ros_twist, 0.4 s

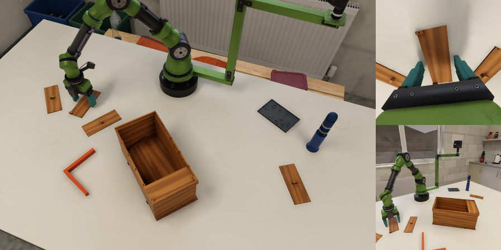R 252 -326 19, 0 0 -100, 1 100 0, 74. Camera 871 370 1014, -54 -20 -82, -36 93 1

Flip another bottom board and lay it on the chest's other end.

twist: {linear: {x: -0.001, y: 0.000, z: -0.017}, angular: {x: 0.00, y: 0.00, z: 0.00}}
gripper: {position: 0.074}
